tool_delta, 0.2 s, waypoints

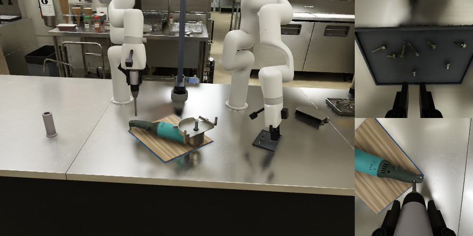R -174 418 1097, 0 98 -18, -100 1 5, 37. L 447 624 1010, 20 97 -14, 55 0 83, 15. Camera 674, 1 48 88, 100 -3 0

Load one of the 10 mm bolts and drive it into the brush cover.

R500500499500500500463 L501500503500500500496
